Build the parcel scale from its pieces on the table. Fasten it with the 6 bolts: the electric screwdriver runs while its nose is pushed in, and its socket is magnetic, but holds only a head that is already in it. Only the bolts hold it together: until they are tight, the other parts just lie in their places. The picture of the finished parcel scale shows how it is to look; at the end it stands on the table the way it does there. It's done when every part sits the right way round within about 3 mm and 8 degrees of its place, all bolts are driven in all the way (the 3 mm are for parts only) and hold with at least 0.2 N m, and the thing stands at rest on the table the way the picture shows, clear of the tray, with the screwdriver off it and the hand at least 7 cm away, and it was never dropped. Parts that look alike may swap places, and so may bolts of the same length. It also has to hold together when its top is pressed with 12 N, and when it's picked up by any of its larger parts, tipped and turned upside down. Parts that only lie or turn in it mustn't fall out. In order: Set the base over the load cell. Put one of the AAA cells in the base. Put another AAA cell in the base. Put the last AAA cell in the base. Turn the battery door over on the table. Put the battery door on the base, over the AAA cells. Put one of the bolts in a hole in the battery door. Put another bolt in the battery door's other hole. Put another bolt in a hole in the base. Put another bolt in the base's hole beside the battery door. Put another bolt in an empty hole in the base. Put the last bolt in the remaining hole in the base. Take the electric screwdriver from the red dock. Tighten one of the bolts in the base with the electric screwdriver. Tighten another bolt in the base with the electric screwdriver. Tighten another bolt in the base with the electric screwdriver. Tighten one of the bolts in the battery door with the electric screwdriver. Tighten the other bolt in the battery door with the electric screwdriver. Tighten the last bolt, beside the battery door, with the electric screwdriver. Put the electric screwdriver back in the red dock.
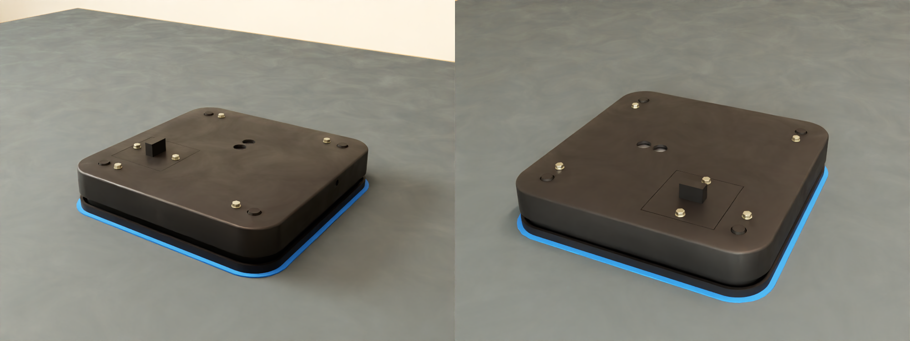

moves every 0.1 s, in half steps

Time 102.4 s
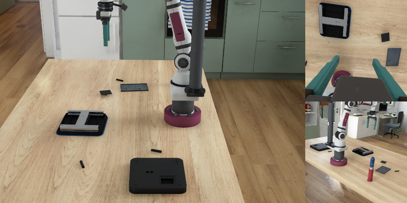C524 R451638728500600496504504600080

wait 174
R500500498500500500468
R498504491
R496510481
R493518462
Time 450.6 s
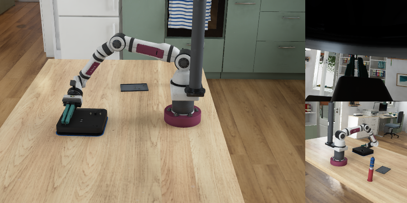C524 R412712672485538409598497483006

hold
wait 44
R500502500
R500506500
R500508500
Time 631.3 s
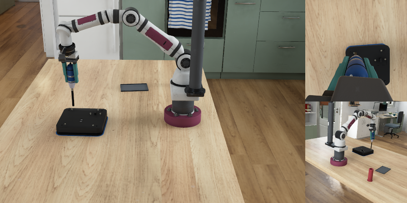C524 R414678711501599516597503477034

hold
R500500502
hold
R500498500
hold
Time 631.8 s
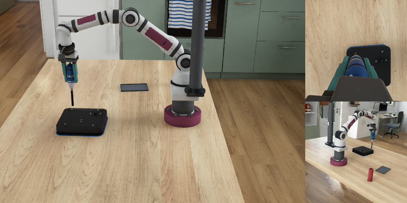C524 R414678712500599516597503477034

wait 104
R498500498
R499504496
R497508493
R495510493
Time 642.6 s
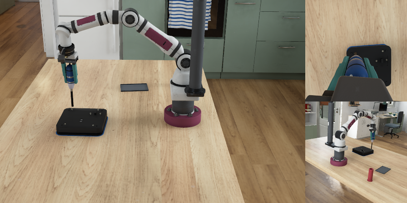C524 R414680711500599516597503477034

R495510495
R496508497
R500506498
R502504500
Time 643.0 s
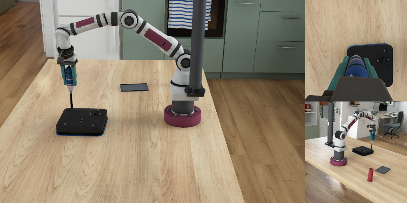C524 R413682710500599516597503477034

R502502502
R504500503
R505500503
R505502505
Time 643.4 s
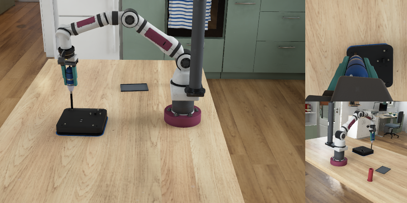C524 R413682711500599515597504477034

hold
R502500502
hold
R502500500
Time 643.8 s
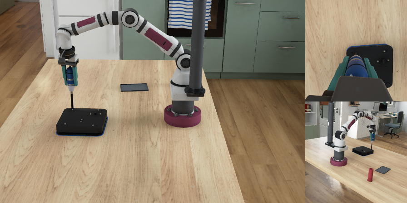C524 R414682711500599515597504477034

R500500500
R498502498
R498504498
R500508500
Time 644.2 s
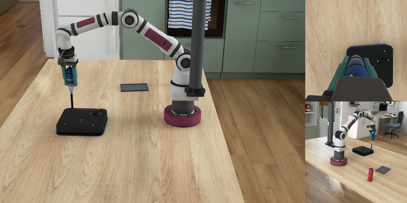C524 R413682711500599516597504477034

R500510500
hold
R500508500
R500508500
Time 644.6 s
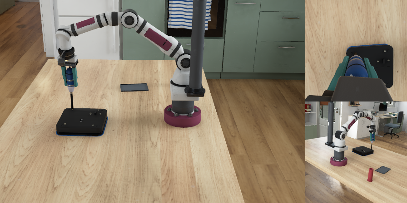C524 R413683711500599516597504477034

R500508500
hold
hold
R500508500
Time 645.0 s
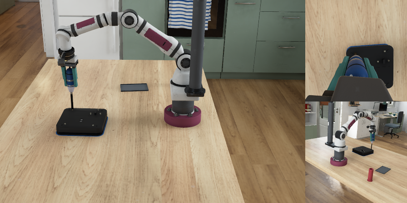C524 R413683711500599516597503477034

hold
hold
hold
hold
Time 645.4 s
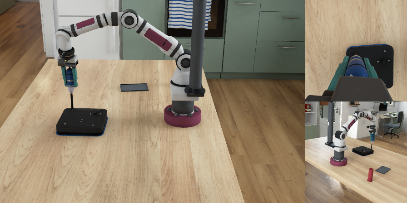C524 R413683711500599516597503477034

R500508500
hold
hold
hold
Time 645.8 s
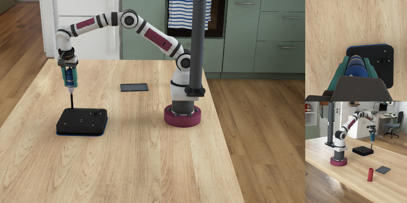C524 R413684711500599516597503477034

hold
hold
hold
hold
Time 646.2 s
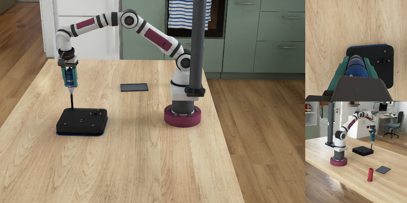C524 R413684711500599516597503477034

R500508500
hold
hold
hold
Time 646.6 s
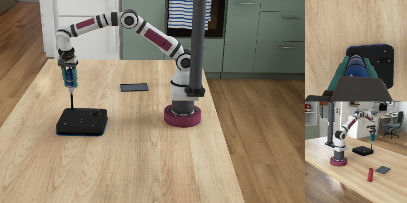C524 R413684711500599516597503477034

hold
hold
hold
R500508500
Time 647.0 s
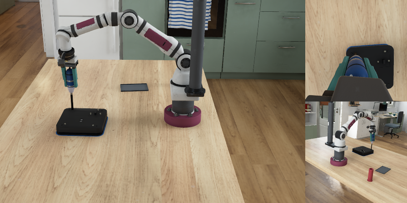C524 R413684711500599516597503477034

hold
hold
hold
hold
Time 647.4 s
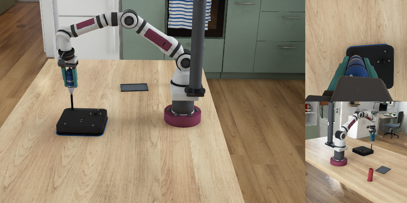C524 R413684711500599516597503477034

hold
hold
R500508500
hold
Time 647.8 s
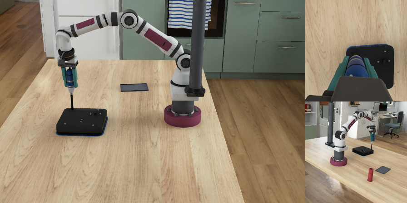C524 R413684711500599516597503477034

hold
hold
hold
hold
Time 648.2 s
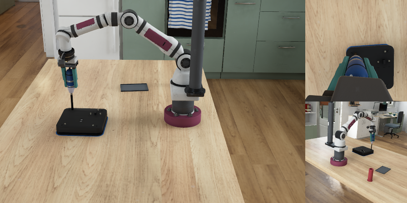C524 R413684711500599516597503477034

hold
hold
hold
hold
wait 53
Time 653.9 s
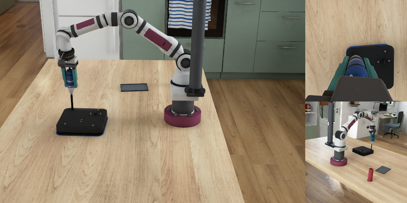C524 R413684711500599516597503477034

hold
hold
hold
hold
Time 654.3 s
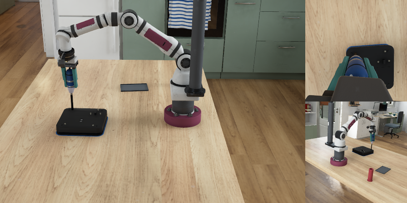C524 R413684711500599516597503477034

hold
hold
hold
hold
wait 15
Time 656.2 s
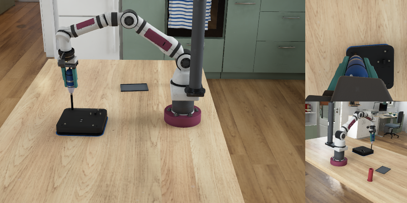C524 R413684711500599516597503477034

hold
hold
hold
hold
hold
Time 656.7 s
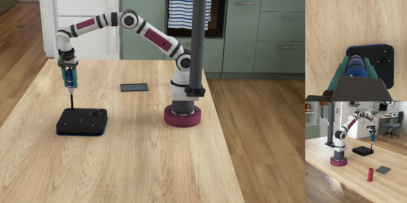C524 R413684711500599516597503477034

hold
hold
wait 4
R500504500
R500502500
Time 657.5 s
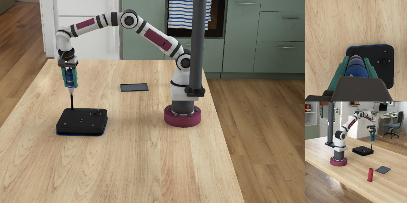C524 R413684711500599516597503477034

R500498500
R500494500
R500488500
R500478498
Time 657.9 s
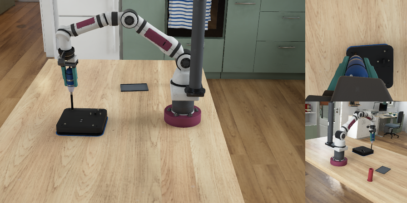C524 R413682711500599516597503477034

R500470492500498500500
R499470484
R499476465500496500500
R499484447498496500500
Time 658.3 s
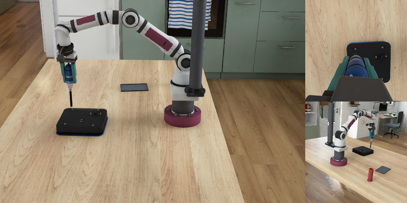C524 R413677706500599516598504479034

R500496429498494500500
R499502414498492500500
R499504406500490500500
R497504405498492500500
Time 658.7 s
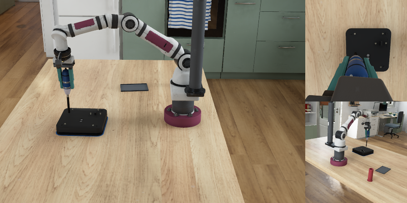C524 R413677688500599516599503485034

R497506414498492500500
R498506430
R498502451498496502500
R498500469
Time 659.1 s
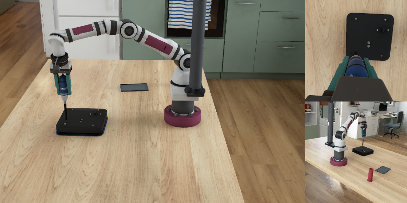C524 R413678675499599515599503488034

R499500485500498500500
hold
hold
hold
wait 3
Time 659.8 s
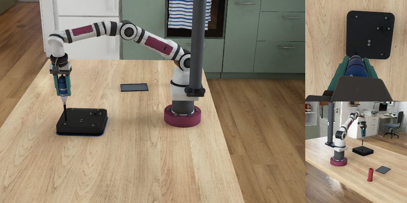C524 R412679674499599515599503489034

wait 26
R498502498
R497506495
R497510493
R497510493
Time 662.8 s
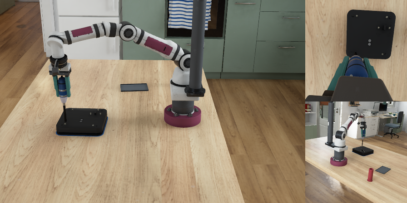C524 R412680673499599515599503489034

R497510495
R496508497
R498504500
R500504502
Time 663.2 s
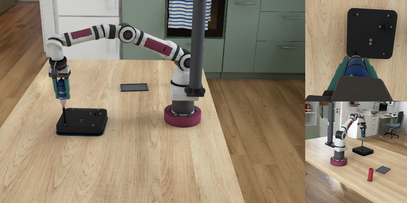C524 R412682673499599515599503489034

R502504502
R502504502
hold
R500504500
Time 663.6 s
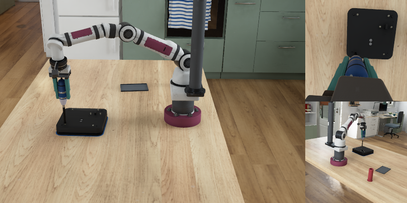C524 R412682673499599515599503489034

R500506500
R500508500
R500510500
R500510500
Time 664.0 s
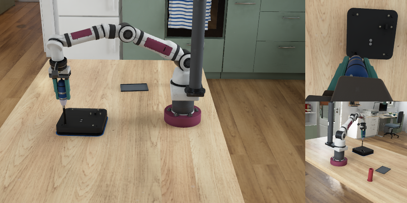C524 R412683673499599515599503489034

R500510500
hold
R500508500
hold
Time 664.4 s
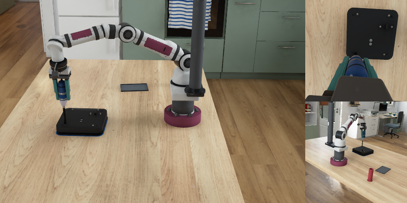C524 R412683673499599515599503489034

R500508500
R500508500
hold
hold
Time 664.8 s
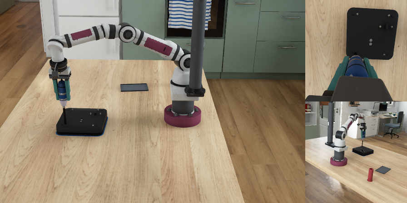C524 R412683673499599515599503489034

R500508500
hold
hold
R500508500
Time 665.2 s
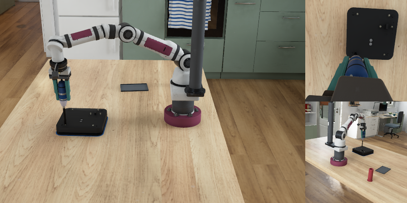C524 R412683673499599515599503489034

hold
hold
hold
hold
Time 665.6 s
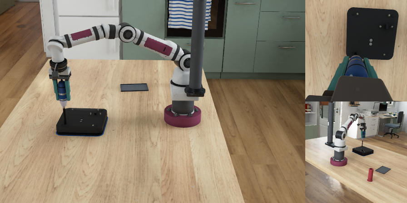C524 R412684673499599515599503489034

hold
R500508500
hold
hold
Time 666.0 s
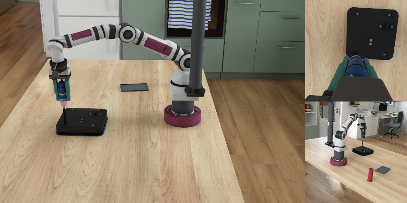C524 R412684673499599515599503489034

hold
hold
R500508500
hold
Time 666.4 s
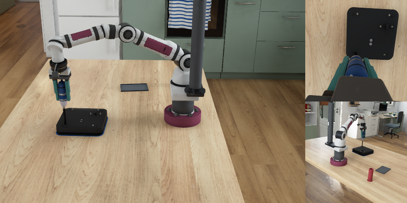C524 R412684673499599515599503489034

hold
hold
R500508500
hold
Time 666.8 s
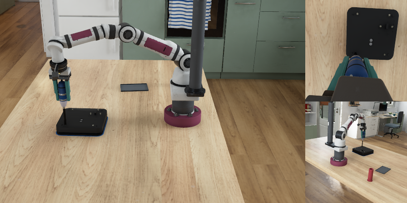C524 R412684673499599515599503489034

hold
hold
R500508500
hold
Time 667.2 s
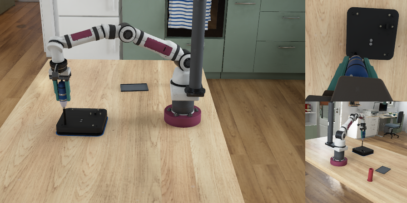C524 R412684673499599515599503489034

hold
hold
R498508500
hold
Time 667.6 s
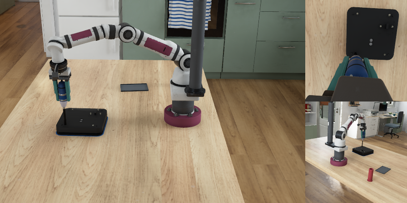C524 R412684673499599515599503489034

hold
hold
hold
hold
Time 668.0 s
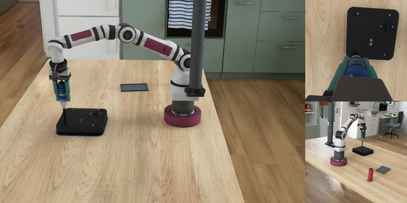C524 R412684673499599515599503489034

hold
hold
hold
hold
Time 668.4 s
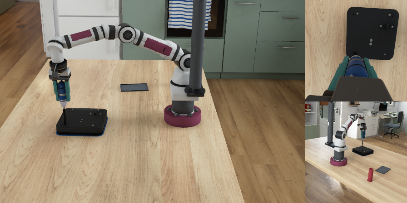C524 R412684673499599515599503489034

hold
hold
hold
hold
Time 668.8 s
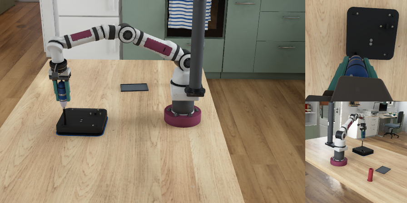C524 R412684673499599515599503489034

hold
hold
hold
hold
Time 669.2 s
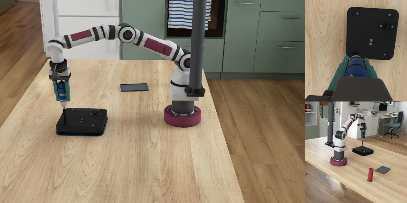C524 R412684673499599515599503489034

hold
hold
hold
hold
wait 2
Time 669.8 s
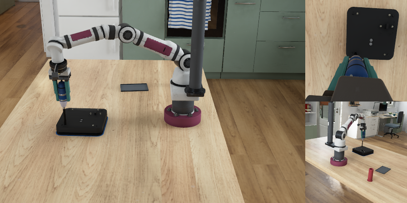C524 R412684673499599515599503489034

hold
hold
hold
hold
